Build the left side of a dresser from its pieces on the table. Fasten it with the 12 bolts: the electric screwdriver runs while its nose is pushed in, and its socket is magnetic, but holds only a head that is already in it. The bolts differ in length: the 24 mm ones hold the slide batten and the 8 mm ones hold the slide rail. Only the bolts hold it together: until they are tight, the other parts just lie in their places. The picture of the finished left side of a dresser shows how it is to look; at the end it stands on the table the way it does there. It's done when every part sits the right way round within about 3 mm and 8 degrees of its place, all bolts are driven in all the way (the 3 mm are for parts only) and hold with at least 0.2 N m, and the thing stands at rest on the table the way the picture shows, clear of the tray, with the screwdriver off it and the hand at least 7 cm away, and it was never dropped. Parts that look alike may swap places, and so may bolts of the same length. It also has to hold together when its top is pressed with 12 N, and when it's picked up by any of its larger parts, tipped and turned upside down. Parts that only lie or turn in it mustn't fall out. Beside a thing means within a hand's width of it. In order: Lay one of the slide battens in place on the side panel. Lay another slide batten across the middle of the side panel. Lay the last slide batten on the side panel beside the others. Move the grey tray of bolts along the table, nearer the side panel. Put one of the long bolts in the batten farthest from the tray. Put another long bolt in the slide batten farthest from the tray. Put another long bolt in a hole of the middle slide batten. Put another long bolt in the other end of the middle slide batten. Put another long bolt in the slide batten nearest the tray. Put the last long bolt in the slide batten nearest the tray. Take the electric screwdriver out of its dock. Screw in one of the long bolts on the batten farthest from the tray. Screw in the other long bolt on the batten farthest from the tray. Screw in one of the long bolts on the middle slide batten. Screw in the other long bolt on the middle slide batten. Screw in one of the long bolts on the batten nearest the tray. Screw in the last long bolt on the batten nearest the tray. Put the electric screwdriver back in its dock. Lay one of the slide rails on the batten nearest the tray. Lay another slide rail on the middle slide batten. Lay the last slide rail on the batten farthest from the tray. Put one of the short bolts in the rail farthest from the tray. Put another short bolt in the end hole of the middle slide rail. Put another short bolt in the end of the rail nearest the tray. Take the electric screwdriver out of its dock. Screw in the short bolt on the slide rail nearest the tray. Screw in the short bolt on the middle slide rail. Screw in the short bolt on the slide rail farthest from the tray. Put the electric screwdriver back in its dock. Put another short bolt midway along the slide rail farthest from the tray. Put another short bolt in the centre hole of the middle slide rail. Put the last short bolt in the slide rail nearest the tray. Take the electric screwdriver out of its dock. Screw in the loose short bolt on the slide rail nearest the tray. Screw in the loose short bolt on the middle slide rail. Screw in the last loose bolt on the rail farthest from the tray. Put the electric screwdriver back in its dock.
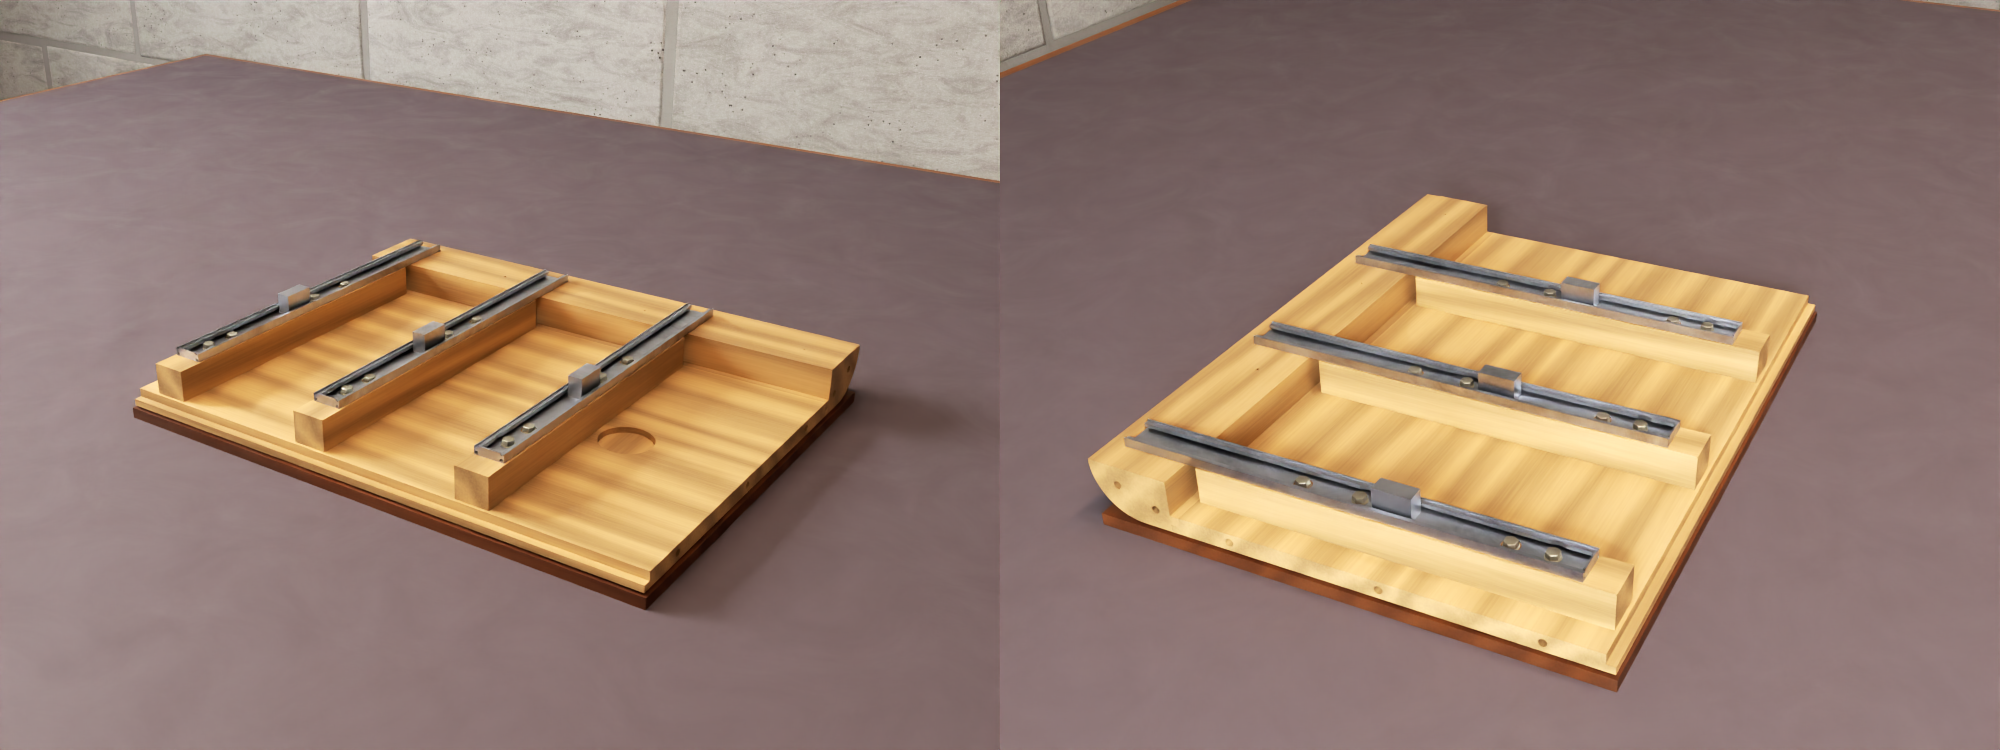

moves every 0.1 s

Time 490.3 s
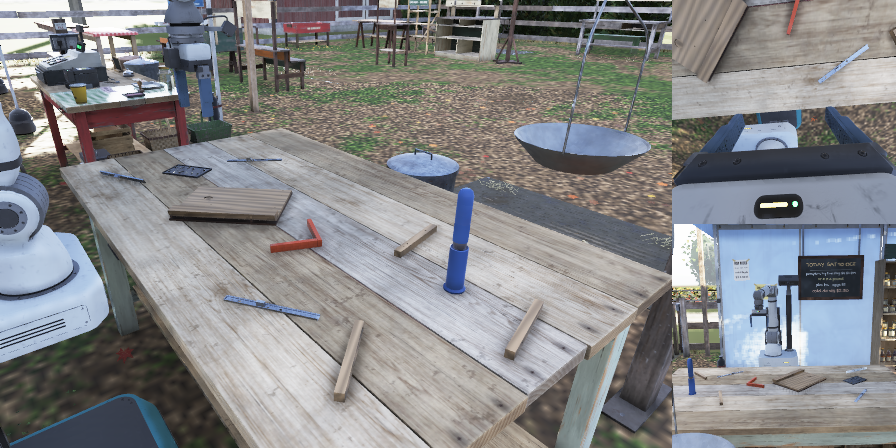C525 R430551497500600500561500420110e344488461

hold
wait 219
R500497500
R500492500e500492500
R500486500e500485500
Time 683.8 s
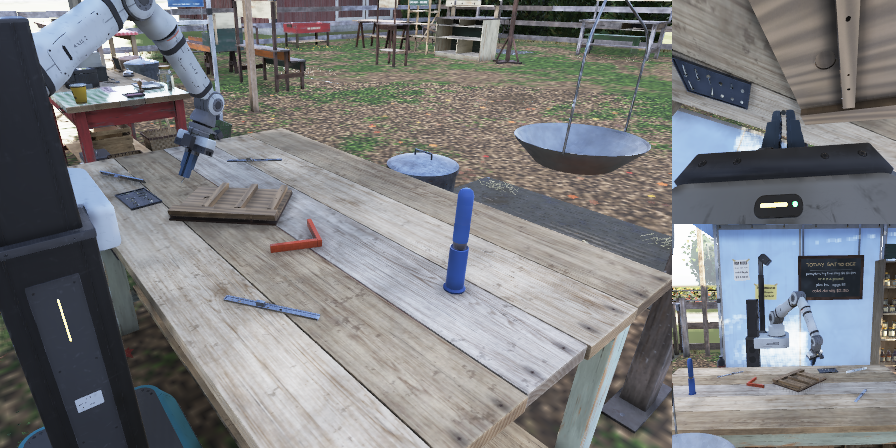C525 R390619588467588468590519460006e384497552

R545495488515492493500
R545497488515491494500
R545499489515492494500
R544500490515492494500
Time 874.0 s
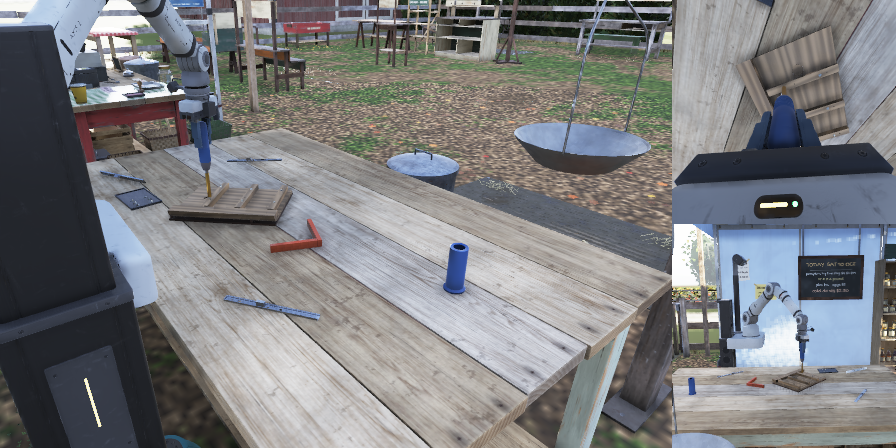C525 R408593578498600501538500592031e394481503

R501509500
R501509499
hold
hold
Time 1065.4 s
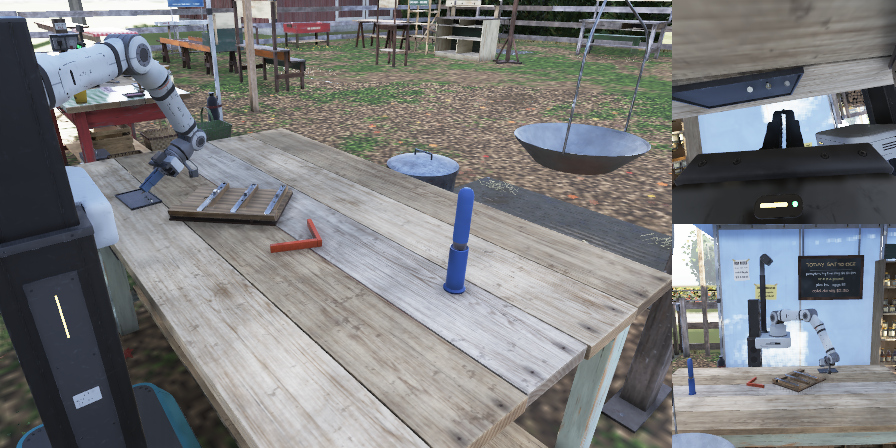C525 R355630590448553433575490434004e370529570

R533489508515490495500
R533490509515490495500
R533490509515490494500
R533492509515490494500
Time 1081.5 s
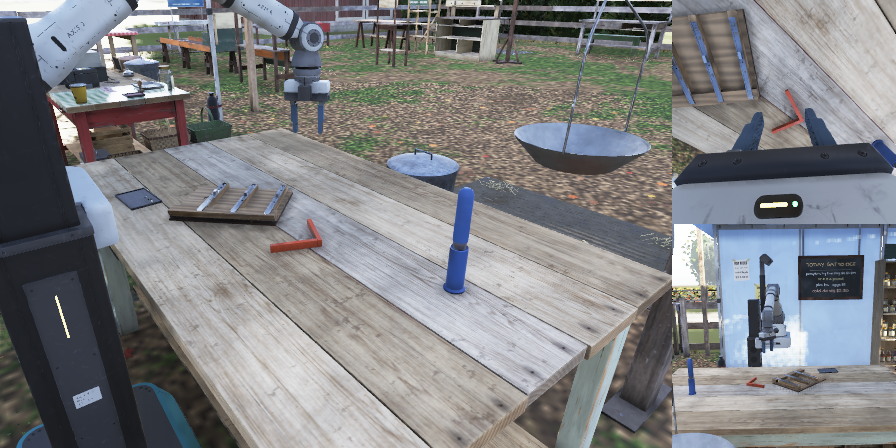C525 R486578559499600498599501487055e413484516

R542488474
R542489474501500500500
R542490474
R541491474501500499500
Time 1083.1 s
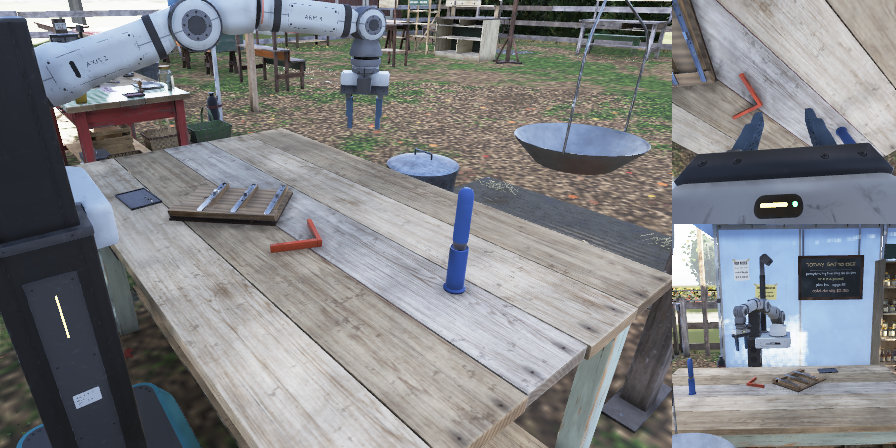C525 R519571539499600501599501487055e432510507

B490500500
B484500500
B479500500
B474500500
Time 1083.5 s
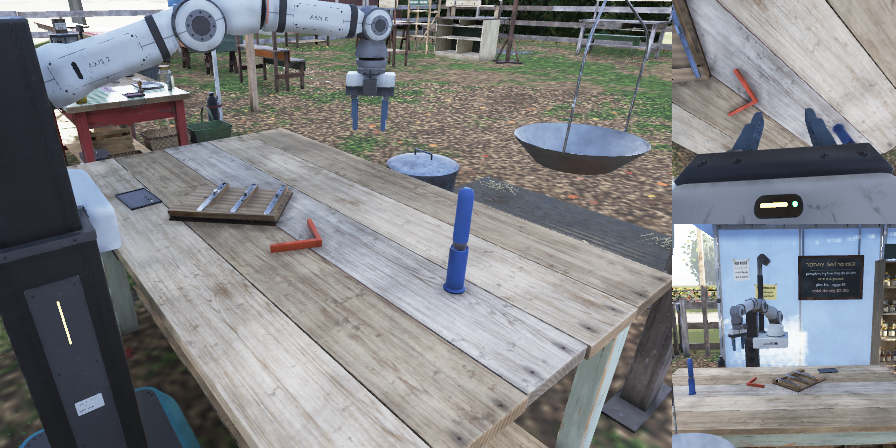C525 R522571534499600500599501487055e436510501

B468500500
B463500500
B460500500
B457500500
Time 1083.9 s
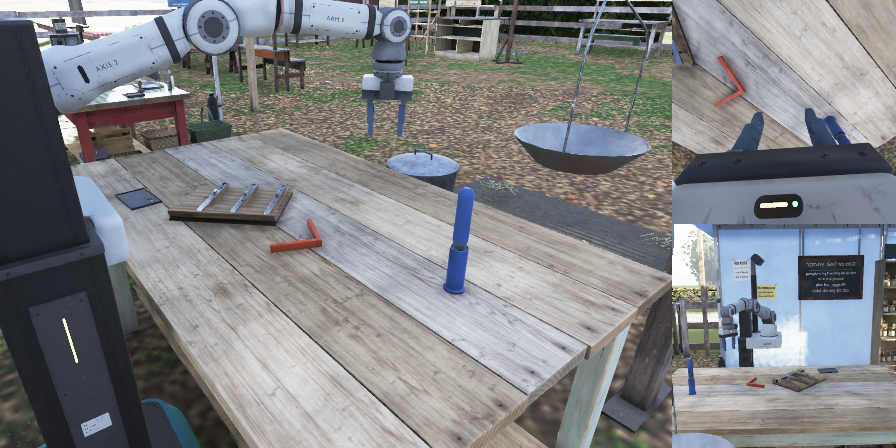C525 R532571521499600501599501487055e445510489

B454500500
B452500500
B451500500
B451500499
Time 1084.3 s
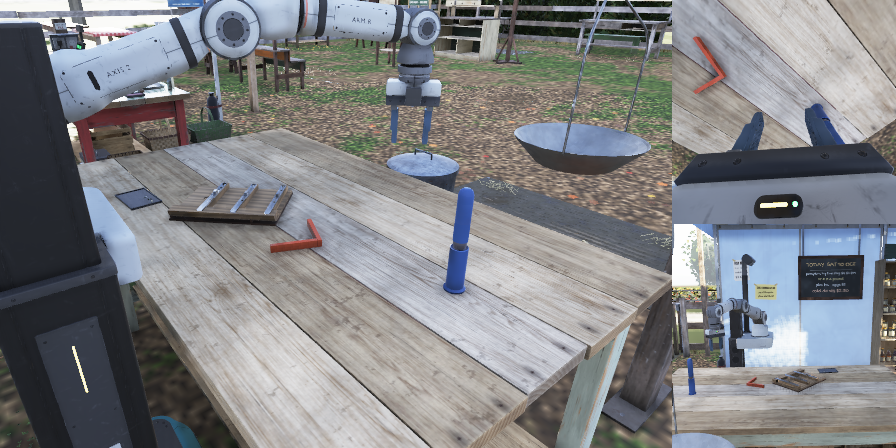C525 R544571504499600501599501487055e457510473

B451500499
R500500499 B453500499
B455500499
B458500499
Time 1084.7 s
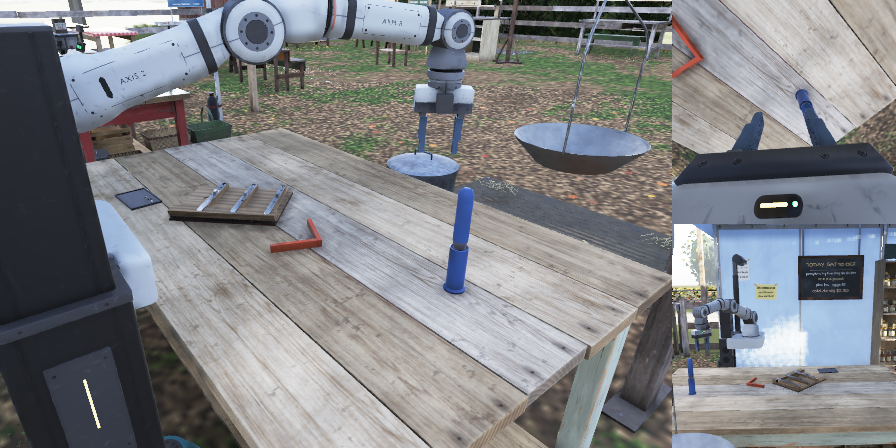C525 R556571488499600501599501487055e469510456

B462500499
B466500499
B471500499
B476500499
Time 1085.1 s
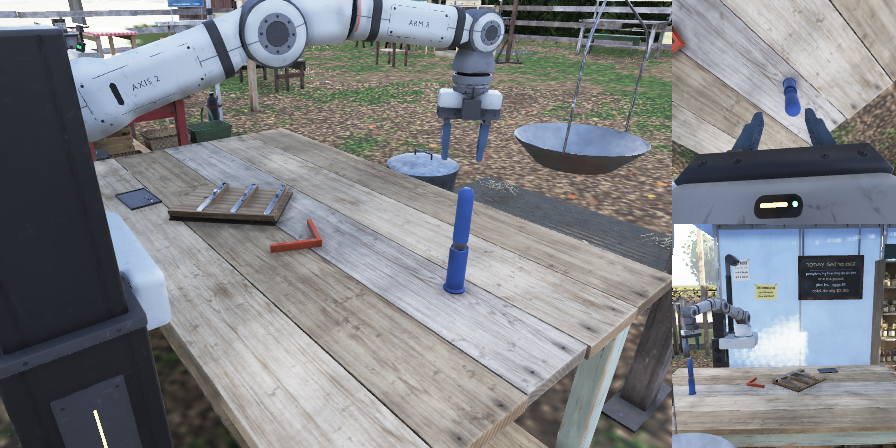C525 R564571475499600501599501487055e478510444

B481500499
B488500499
B494500499
hold
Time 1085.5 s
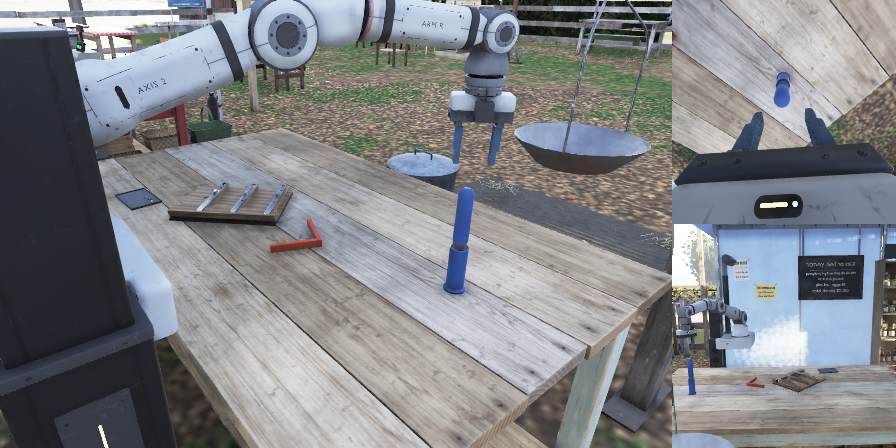C525 R568571471499600501599501487055e481510439

hold
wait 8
B500500500
hold
hold
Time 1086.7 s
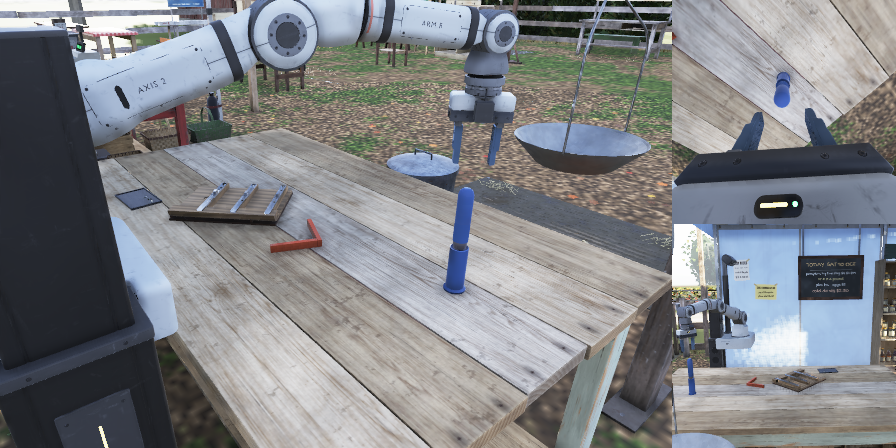C525 R568571471499600501599501487055e481510439

R500502500
R499504500
R499510501
R499515501
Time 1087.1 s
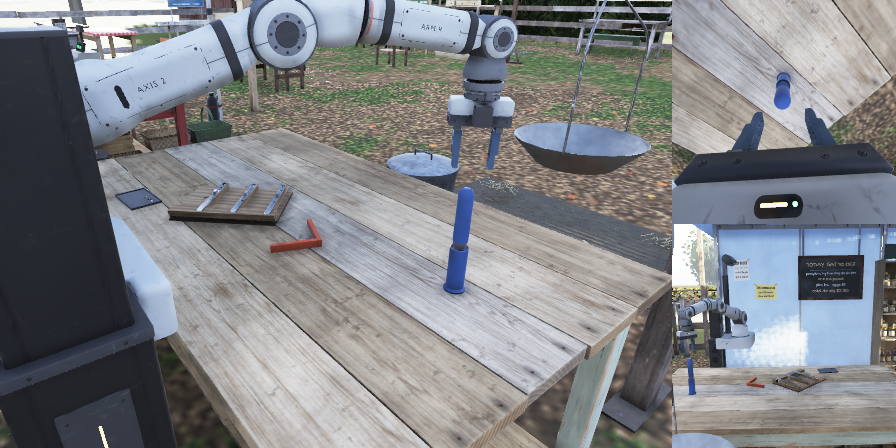C525 R568573471499600501599501487055e481510439

R498520501
R498523501
R498526501
R499530501
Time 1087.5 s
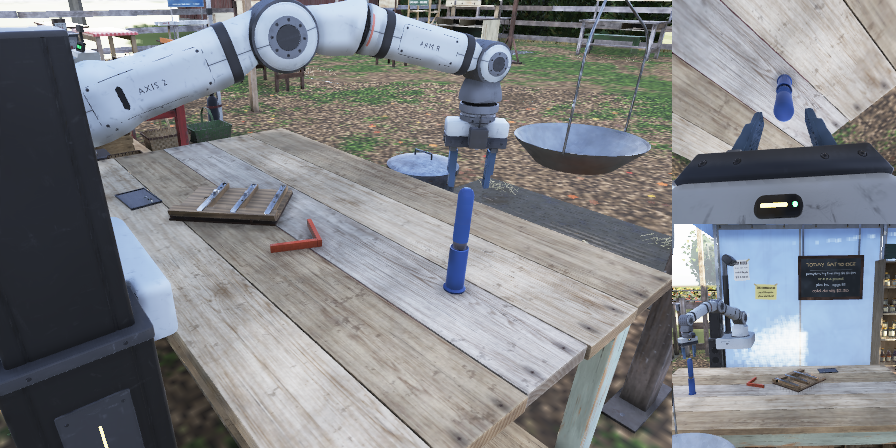C525 R567583471499600501599501487055e481511440

R499532500
R500533500
R500529500
R500523500
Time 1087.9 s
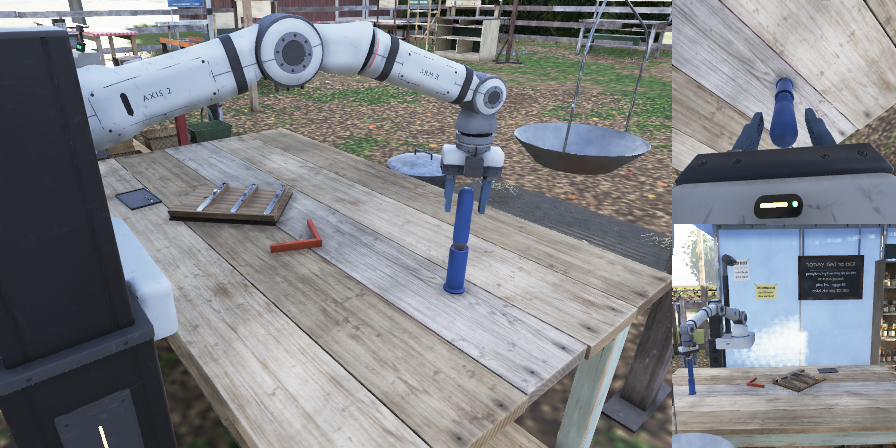C525 R567598471499600500599501487055e483516440

R500514500
R500508500
R500504500
R500502500500500500460
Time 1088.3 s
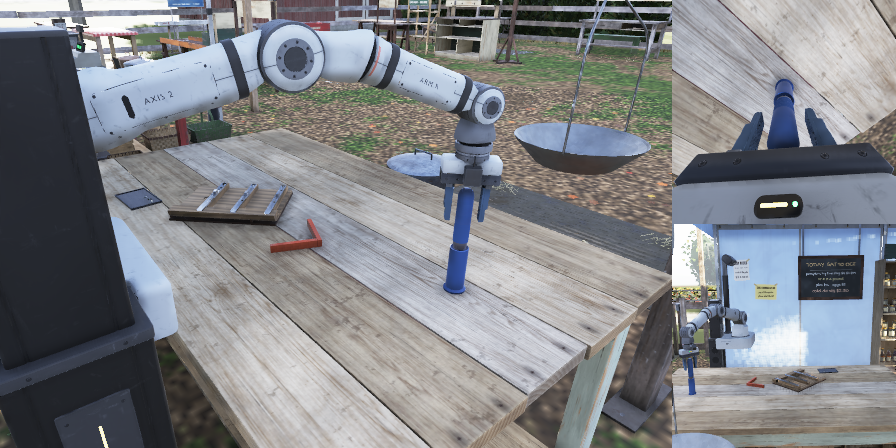C525 R567601471499600501599501487055e483518440

R499500500500500500460
R500500500500500500460
R500499500
R500500500500500500460
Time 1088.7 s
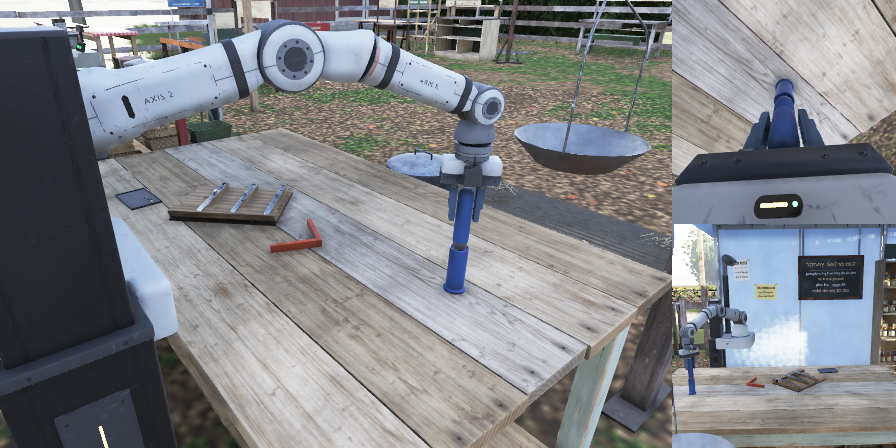C525 R567601471499600501599501487032e483518440

R500499500500500500463
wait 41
R500499500
R500495500
R500487500
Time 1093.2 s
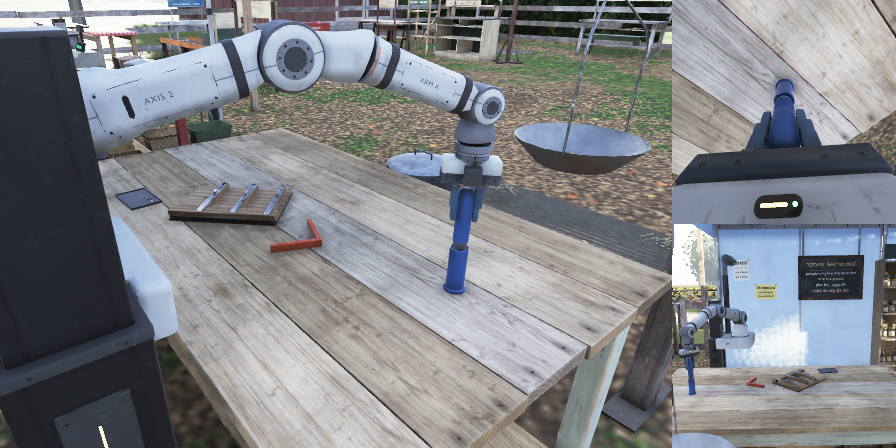C525 R567601471499600501599501487032e483518440

R500476500
R499467500
R500459500
R499456501
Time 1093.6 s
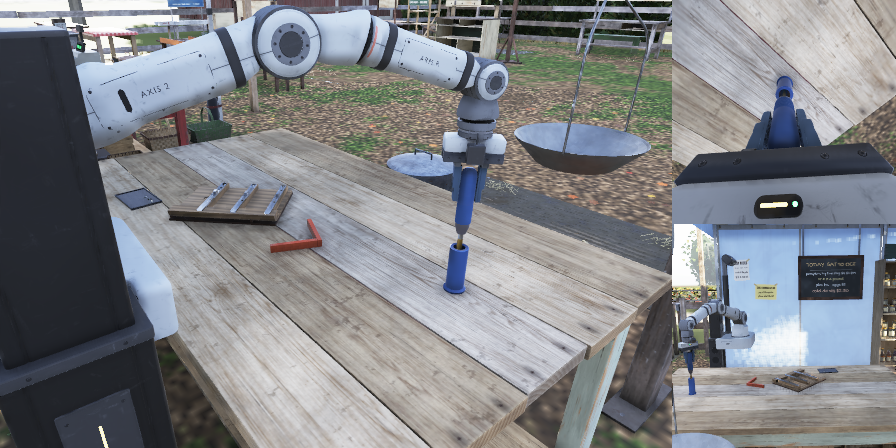C525 R567588471499600501599501487032e482512440

R496457503
R491462507
R484469513
R475477519
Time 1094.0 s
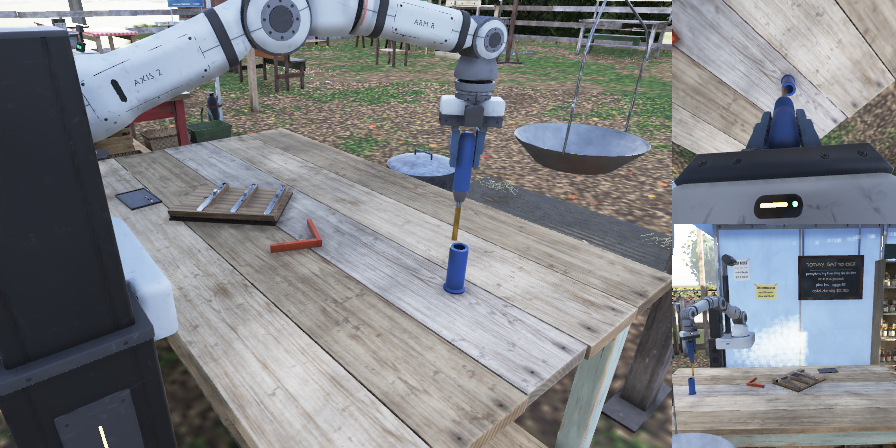C525 R563572474499600501599501487032e478503441

R467484526
R462488531
R459491533
R459492532
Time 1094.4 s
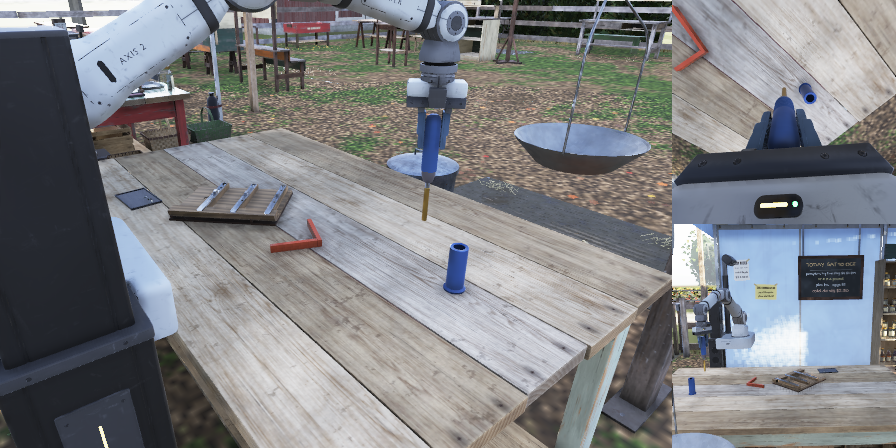C525 R548567487499600500599501487032e467489445

R459492532
R460493532501500500500
R460494532
R459494532
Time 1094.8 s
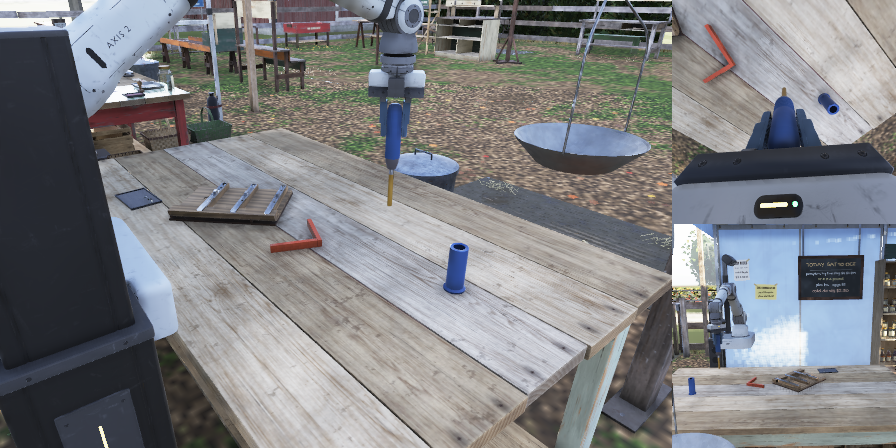C525 R530564501500600501599500487032e456480450

R459495532
R459497532
R460498532500500500500
R460499533
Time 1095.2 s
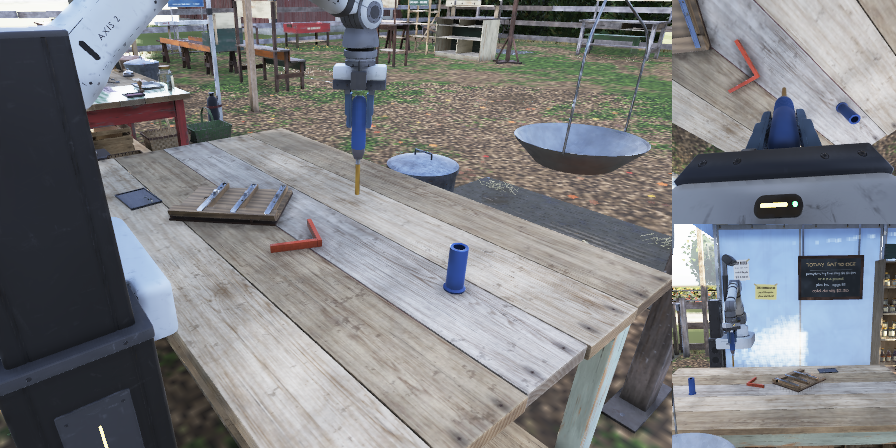C525 R512564515500600501599500487032e447475456

R459499533
R459500532
R459502532
R460504532
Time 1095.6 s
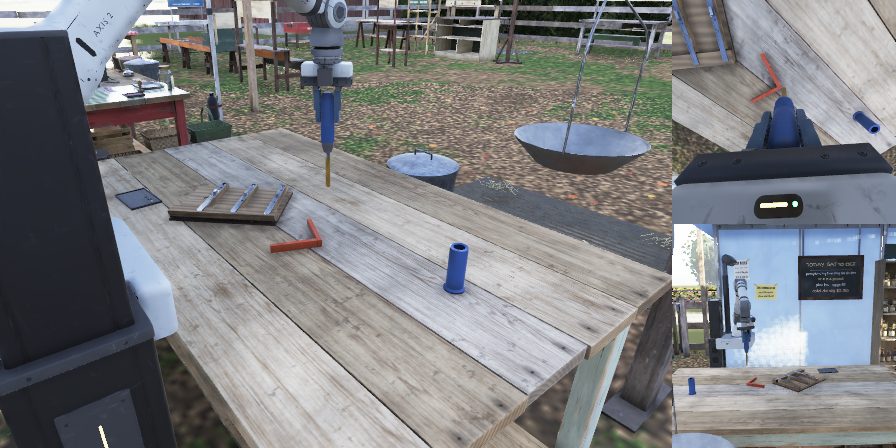C525 R495564529500600501599500487032e438474462

R460505532
R460506532
R460506532
R460507532501500500500
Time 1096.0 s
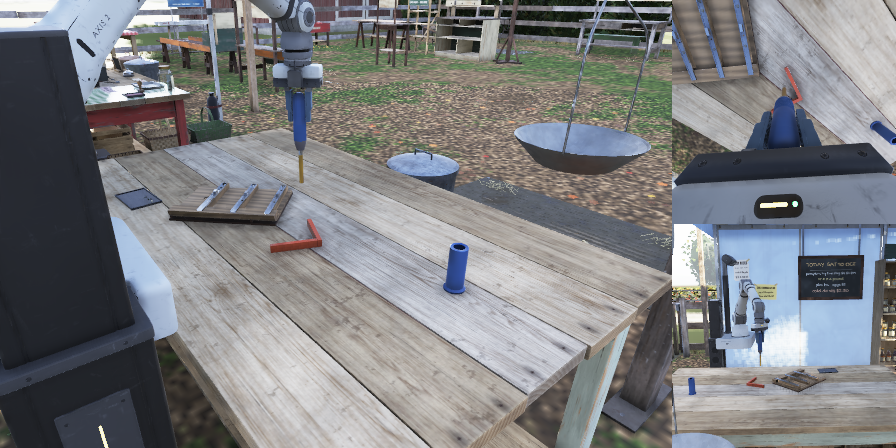C525 R480567542500600501599500487032e431475469

R460508531
R460509531
R460510532
R461511532
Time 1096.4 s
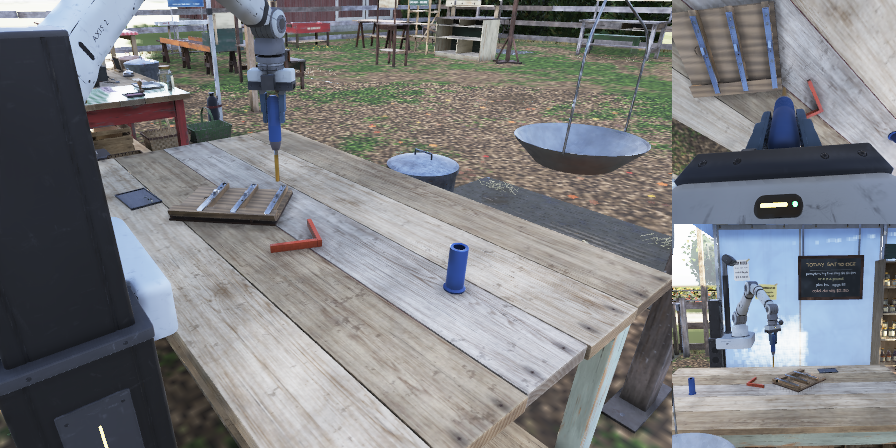C525 R460572557500600502599500487032e424479477

R461512531
R461512531
R461512531
R462512529
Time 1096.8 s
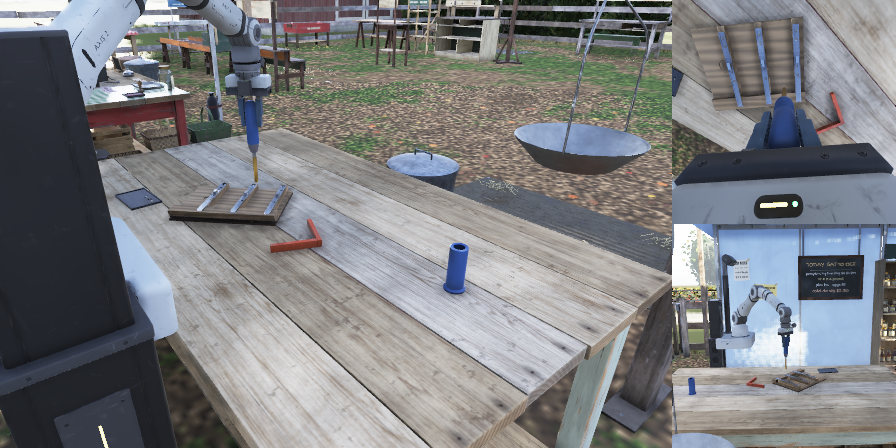C525 R443577571500600501599500487032e417487486

R466511526
R473509521
R482506514
R490502508
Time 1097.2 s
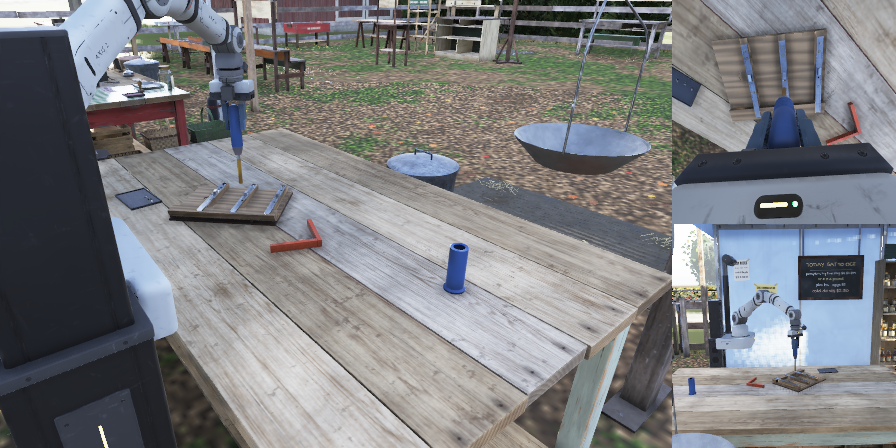C525 R431582580500600502599500487032e412495493

R495500503
hold
hold
R501498500
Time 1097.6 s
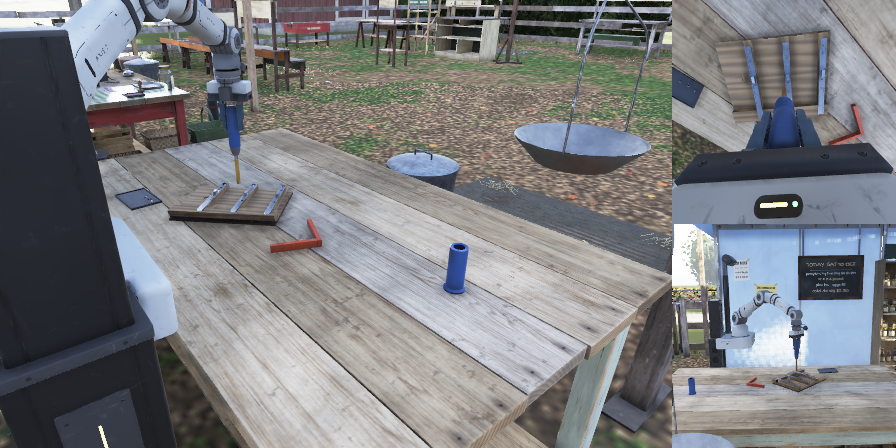C525 R430582581500600502599500487032e411496493

hold
hold
hold
B504500500
B513500500
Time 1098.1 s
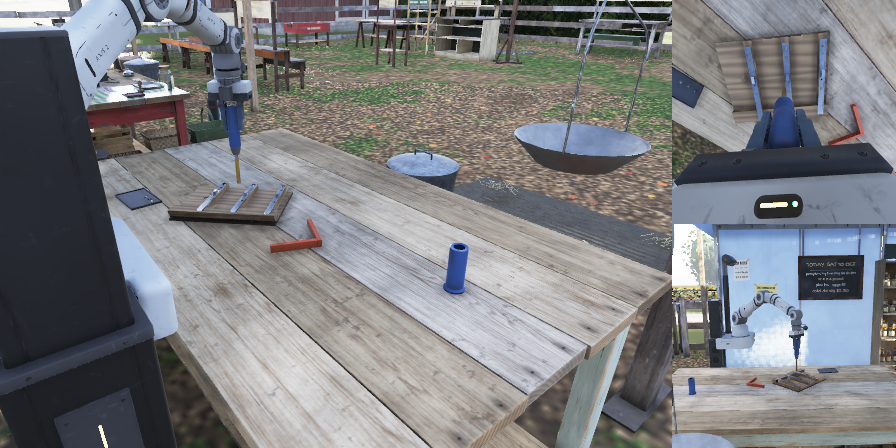C525 R430582582500600502599500487032e411496494

R499499501500500499500 B522500500
B530500501
R498499500 B537500501
B540500501
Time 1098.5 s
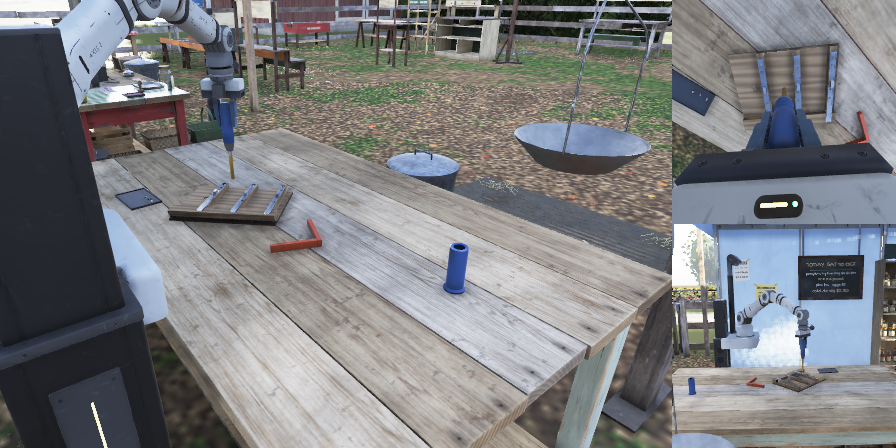C525 R422582592501600502599499487032e403496504

B540500501
B537500501
R500498499 B531500502
B523500502
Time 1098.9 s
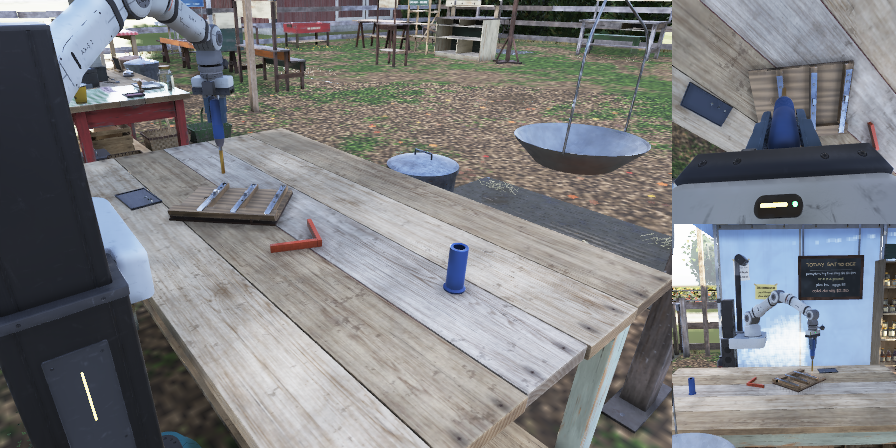C525 R413582605501600502599499487032e394496517

R500498499 B512500502
hold
hold
hold
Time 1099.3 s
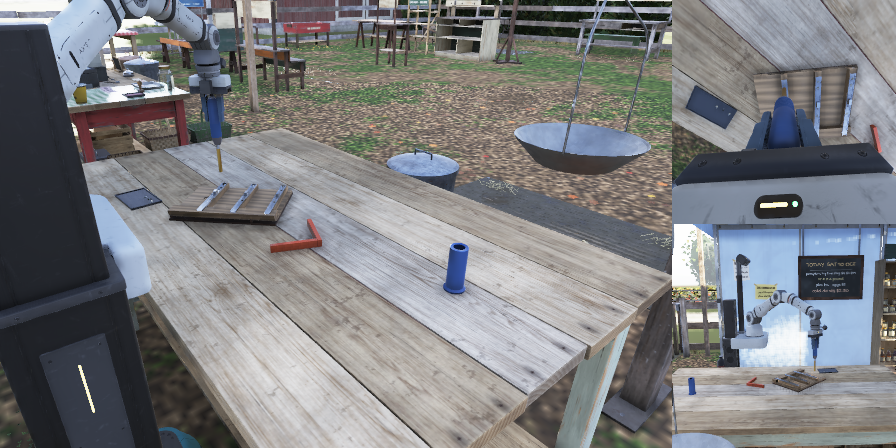C525 R411582607501600502599499487032e392496519

hold
hold
hold
hold
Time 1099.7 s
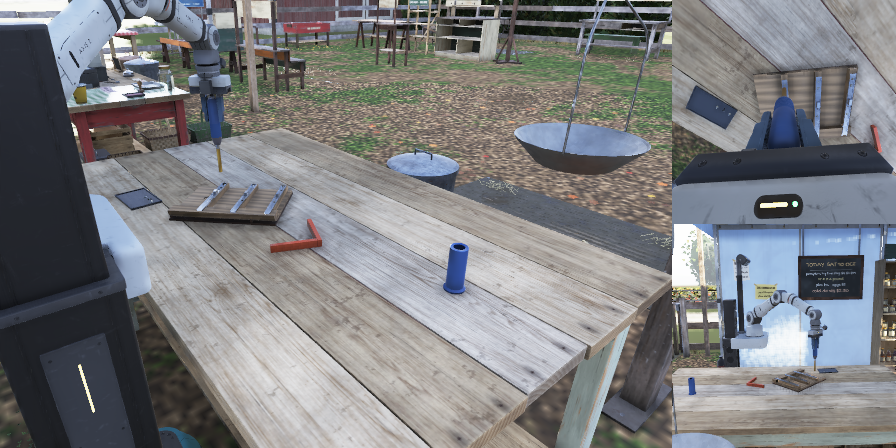C525 R411582607501600502599499487032e392496519

hold
hold
hold
B500500500
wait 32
R500500500
R500502500
R501506500
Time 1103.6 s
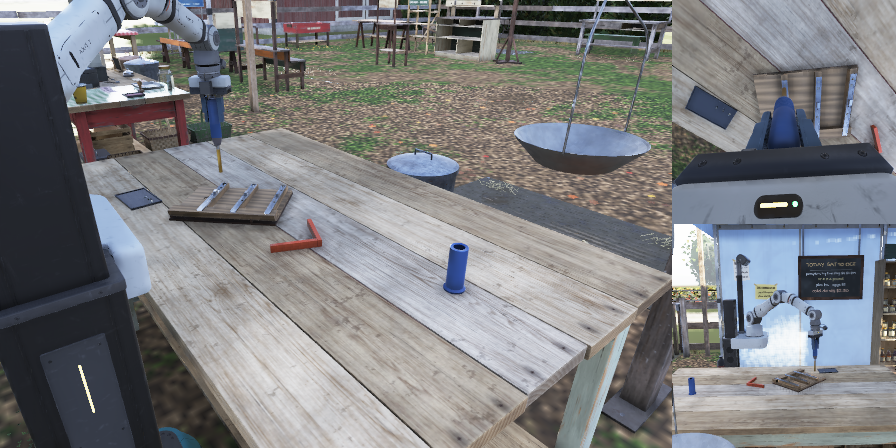C525 R411583607501600502599499487032e392496519

R501509500
R501511500
R501512500
R501510500
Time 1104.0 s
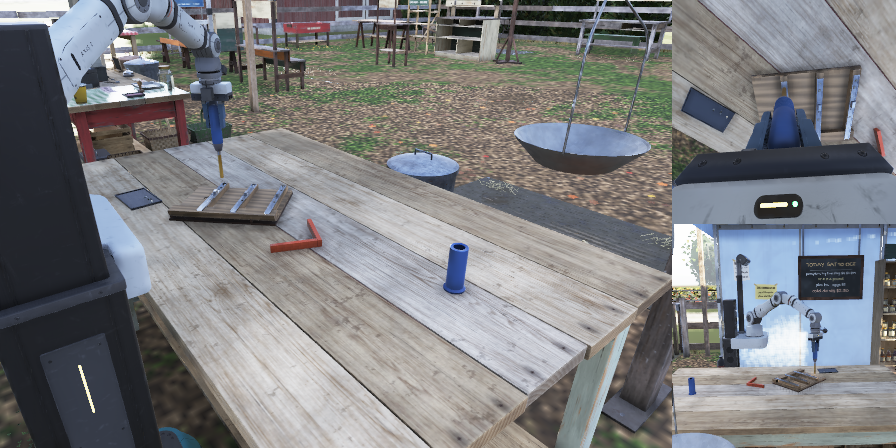C525 R411587607501600502599499487032e392498520

R501507500
R500505500
R500504500
R500503500
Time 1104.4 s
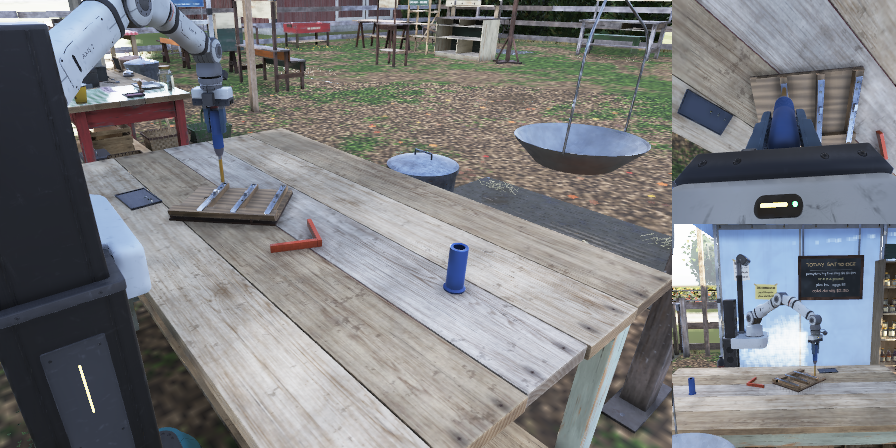C525 R411591608501600502599499487032e393500521

R500502499
R500502499
R500501500
R500501500
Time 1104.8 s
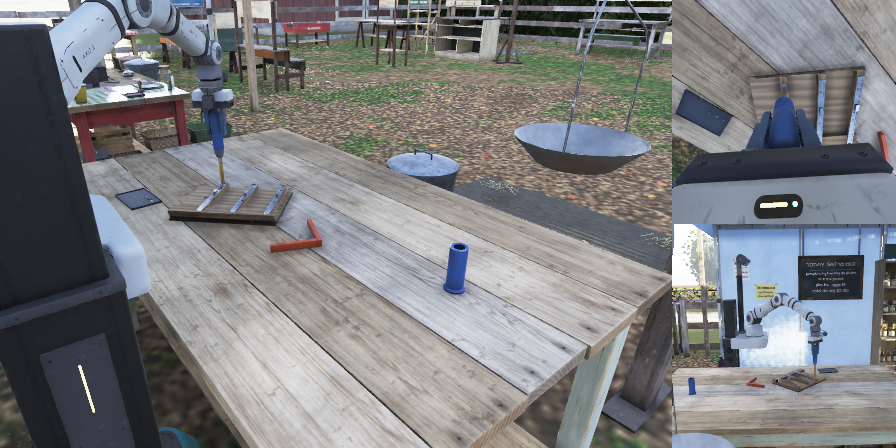C525 R411593607501600502599499487032e393501521

R500501500
hold
hold
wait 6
R500500499
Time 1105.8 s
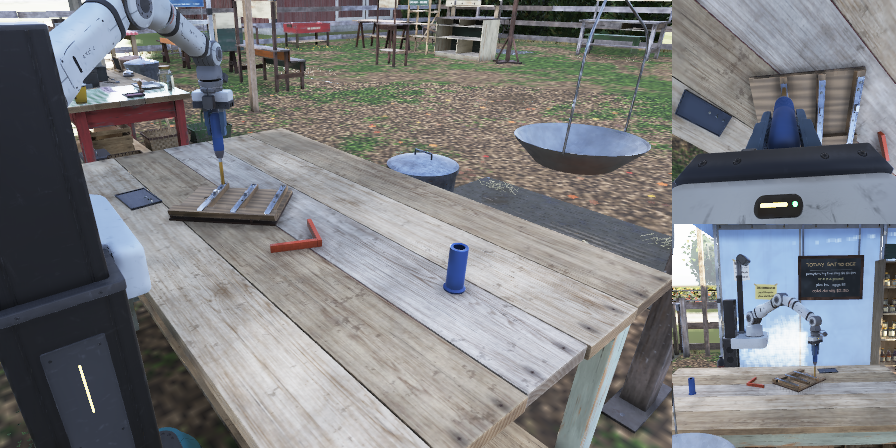C525 R411593608501600502599499487032e393501522

hold
R500500498
R500499498
R500499498
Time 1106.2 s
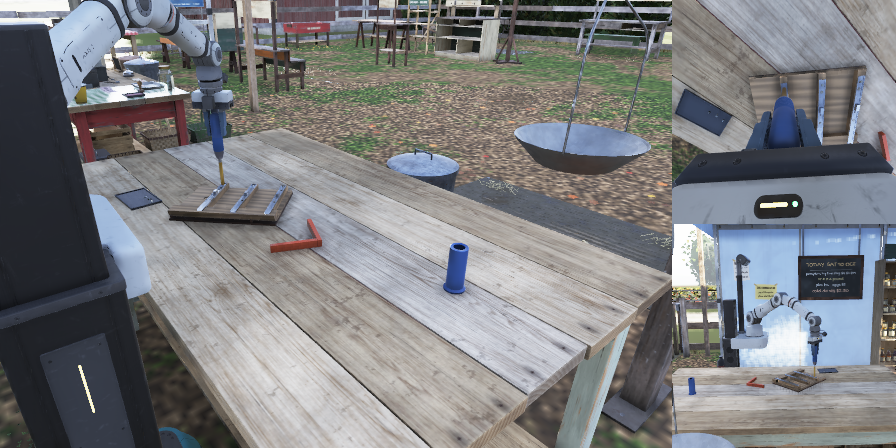C525 R411593607501600502599499487032e393500521

R500499499
hold
hold
R500499499500505500500
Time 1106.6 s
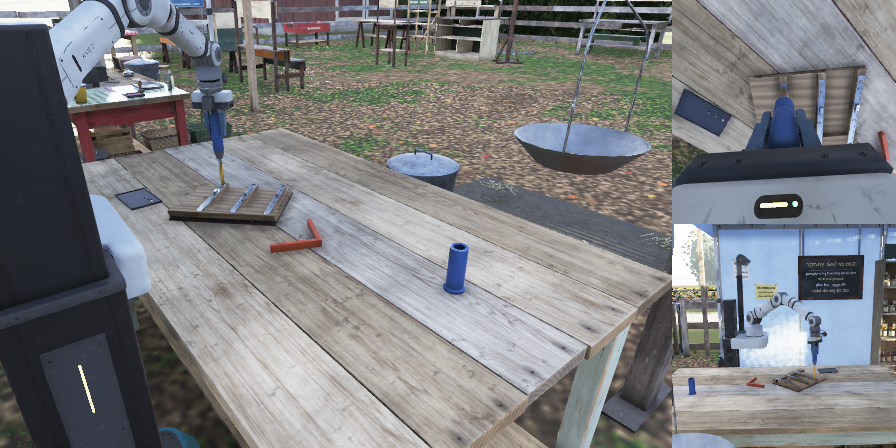C525 R411593607501600502599499487032e393500521

R500499500500515500500
R500499500500522500500
R501499500500525500500
R501499500500526500500
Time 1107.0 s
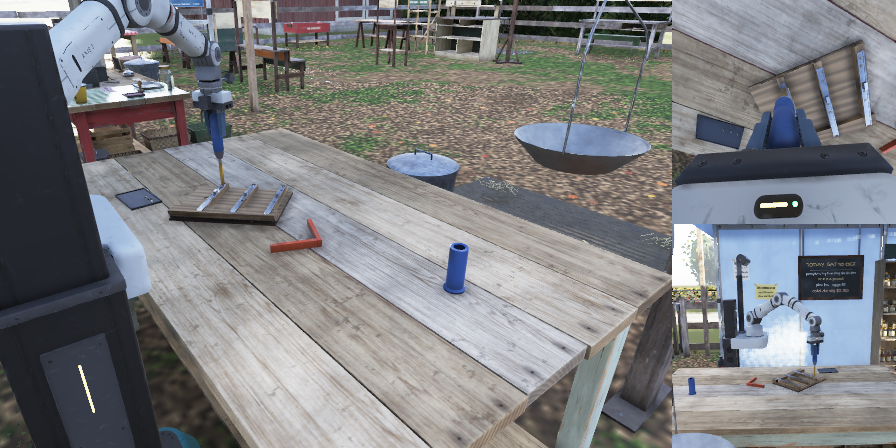C525 R411593607502600502589499455032e392500521

R501499500500525500500
R501499499500525500500
R501499499500525500500
R501499499500525500500
